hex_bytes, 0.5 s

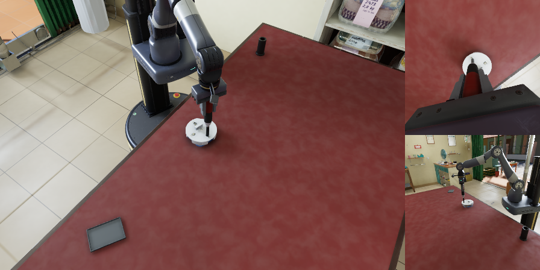R 22 780 734, 0 100 1, -89 0 -45, 30. Base. Camera 966, 0 78 62, 100 0 0

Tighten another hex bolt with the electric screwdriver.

7FD7FB7C97FA8057F1FFF800800800
